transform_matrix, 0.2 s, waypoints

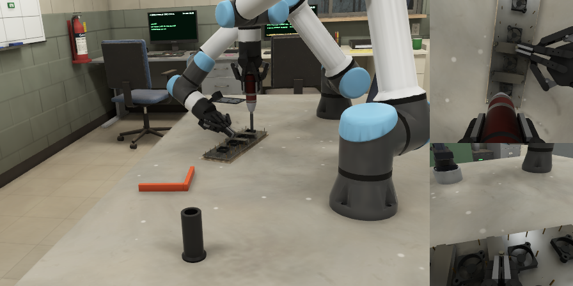R 440 -10 50, -75 43 -50, 50 87 0, 2. L 370 -80 194, 0 -1 -100, 98 -18 0, 36. Camera 209 1367 463, 19 -93 -31, -98 -18 -5
right matrix: -0.430 0.499 -0.752 0.440 0.247 0.867 0.433 -0.010 0.868 0.000 -0.496 0.050; gripper: 0.002
left matrix: 0.175 0.985 0.000 0.370 0.984 -0.175 -0.010 -0.080 -0.010 0.002 -1.000 0.194; gripper: 0.036

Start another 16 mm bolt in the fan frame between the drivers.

right matrix: -0.434 0.499 -0.750 0.440 0.248 0.867 0.433 -0.010 0.866 0.002 -0.500 0.048; gripper: 0.001
left matrix: 0.175 0.984 0.002 0.370 0.984 -0.175 -0.007 -0.080 -0.006 0.003 -1.000 0.191; gripper: 0.027
